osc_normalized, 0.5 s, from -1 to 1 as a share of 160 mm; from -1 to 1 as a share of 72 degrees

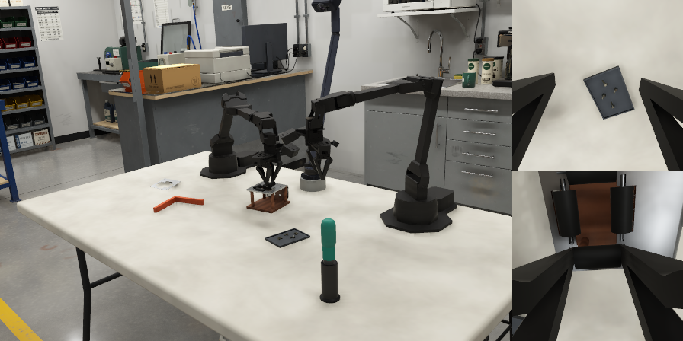R 261 29 104, 0 0 -100, -99 -17 0, 33. L 307 286 187, 1 -1 -100, 60 80 0, 62. Camera 1430 1217 632, -65 -70 -28, -72 69 -6

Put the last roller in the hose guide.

[0.006, 0.002, -0.043, 0.001, -0.003, -0.003, 0.32, 0.000, 0.000, 0.000, 0.000, 0.000, 0.000, -0.88]
